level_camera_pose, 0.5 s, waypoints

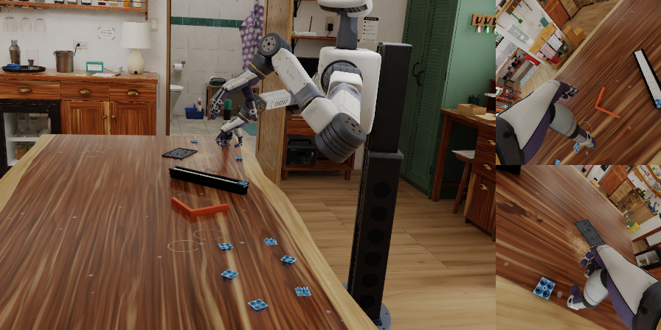R -51 537 2110, 1 100 -1, -100 1 -7, 26, tips 16 18 107, 16 75 107, 6 43 74, -10 41 66, -21 39 60. L -23 269 1439, 0 100 0, 100 0 -9, 96, tips 15 12 123, 21 -106 124, 4 -106 125, -13 -107 122, -28 -104 102. Base. Camera 574, 1 28 96, 100 -5 0
R487634777501600499400501493026t500500500i500500500m500500500r500500500l500500500 L494567610500600500600500491096t500500500i500500500m500500500r500500500l500500500 B500500500

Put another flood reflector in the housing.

R498641768501600499400501492026i500499500
